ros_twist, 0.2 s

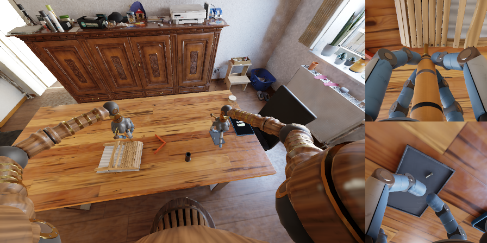R 680 -409 34, -1 0 -100, -20 -98 0, 8, tips 0 -14 163, 146 0 157, 0 14 163, -144 0 160. L 673 318 177, 1 0 -100, -63 78 -1, 24, tips 0 26 178, 25 0 179, 0 -18 178, -18 0 179. Base. Camera 112 -11 990, 61 -9 -79, -14 -99 0

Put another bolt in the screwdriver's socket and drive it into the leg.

right_twist: {linear: {x: 0.000, y: 0.000, z: 0.000}, angular: {x: 0.00, y: 0.00, z: 0.00}}
right_gripper: {position: 0.009}
right_thumb: {thumb_x: 0.000, thumb_y: 0.000, thumb_z: 0.000}
right_index: {index_x: 0.000, index_y: 0.000, index_z: 0.000}
right_middle: {middle_x: 0.000, middle_y: 0.000, middle_z: 0.000}
right_ring: {ring_x: 0.000, ring_y: 0.000, ring_z: 0.000}
left_twist: {linear: {x: 0.000, y: 0.000, z: 0.000}, angular: {x: 0.00, y: 0.00, z: 0.00}}
left_gripper: {position: 0.009}
left_thumb: {thumb_x: 0.000, thumb_y: 0.000, thumb_z: 0.000}
left_index: {index_x: 0.000, index_y: 0.000, index_z: 0.000}
left_middle: {middle_x: 0.000, middle_y: 0.000, middle_z: 0.000}
left_ring: {ring_x: 0.000, ring_y: 0.000, ring_z: 0.000}
cmd_vel: {linear: {x: 0.000, y: 0.000}, angular: {z: 0.00}}
